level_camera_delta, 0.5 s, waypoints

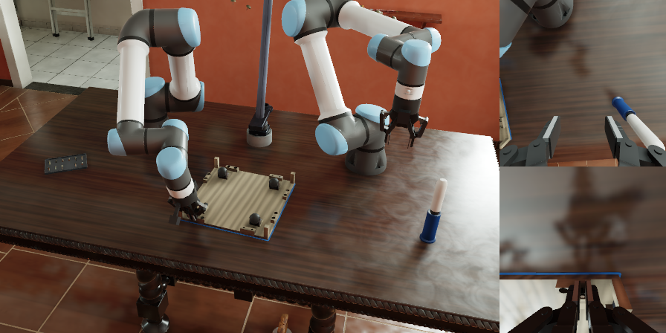R -174 1029 1257, 12 93 35, -94 0 33, 6. L 448 799 1325, 0 100 0, 94 0 -33, 56. Camera 1075, 0 56 83, 100 -1 0

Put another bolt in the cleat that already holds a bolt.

R500500500500500500515 L500500500500500500500
